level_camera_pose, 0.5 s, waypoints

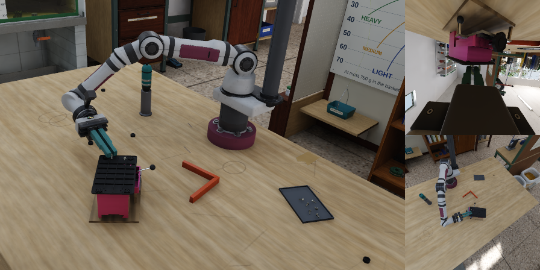R -193 585 909, 59 21 -78, 79 0 61, 6. Camera 699, 5 49 87, 100 -9 0
R452646477559521422579500561006

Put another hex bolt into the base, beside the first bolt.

R452647477559521422579500561000
